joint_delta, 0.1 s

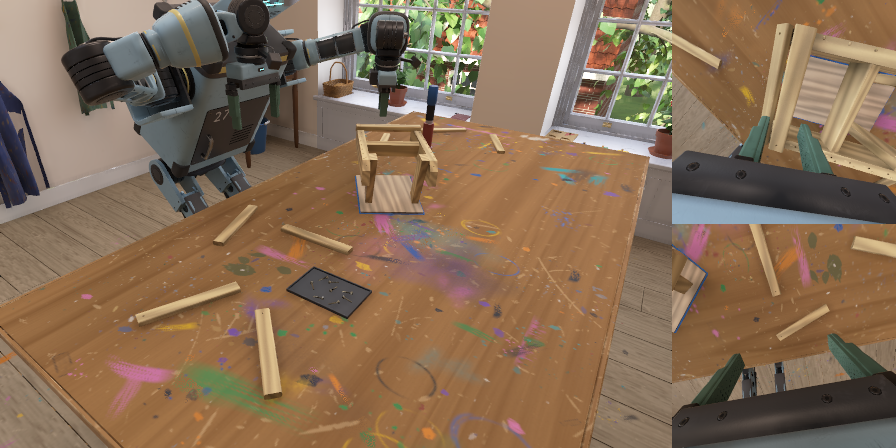R joints 144 52 -84 113 -68 106 -115, 438 -240 281, 0 1 -100, 0 -100 -1, 110. L joints 140 33 -94 92 106 -105 94, 521 192 224, -9 13 -99, 58 -80 -16, 38. Torso joints 334. Base. Camera 1138 -922 563, -49 71 -50, 81 58 2

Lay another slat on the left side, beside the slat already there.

R500499500500501500500500 L501513501513499499495500
